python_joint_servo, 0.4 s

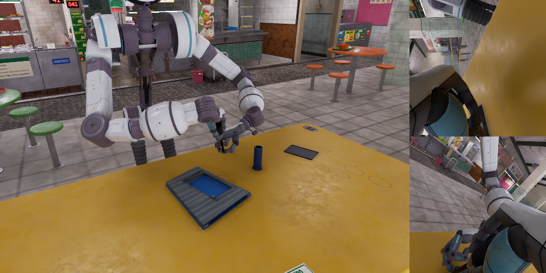R joints 64 16 -61 96 100 -81 -70, 482 190 935, -17 29 -94, -67 66 33, 23, tips 21 30 153, 34 72 154, 9 75 155. L joints 5 55 -14 112 113 -60 -155, 458 228 809, 59 -59 -55, 71 71 0, 0, tips 24 -51 133, 28 -66 135, 9 -55 81. Torso joints 517. Base. Camera 1529 -368 1458, -83 38 -42, 43 90 -3
right.servo_j([1.115, 0.273, -1.057, 1.671, 1.738, -1.408, -1.229])
right.gripper.move(0.023)
right.move_thumb(0.021, 0.030, 0.153)
right.move_index(0.034, 0.072, 0.154)
right.move_middle(0.009, 0.075, 0.155)
left.servo_j([0.095, 0.962, -0.247, 1.948, 1.974, -1.040, -2.699])
left.gripper.move(0.000)
left.move_thumb(0.024, -0.051, 0.133)
left.move_index(0.028, -0.066, 0.135)
left.move_middle(0.009, -0.055, 0.081)
torso.move(0.517)
base.move(0.000, 0.000, 0.000)

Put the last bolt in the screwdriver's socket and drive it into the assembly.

right.servo_j([1.115, 0.273, -1.058, 1.674, 1.736, -1.407, -1.228])
right.gripper.move(0.008)
right.move_thumb(0.024, 0.062, 0.143)
right.move_index(0.031, 0.056, 0.147)
right.move_middle(0.008, 0.056, 0.145)
left.move_thumb(0.025, -0.053, 0.132)
left.move_index(0.028, -0.064, 0.134)
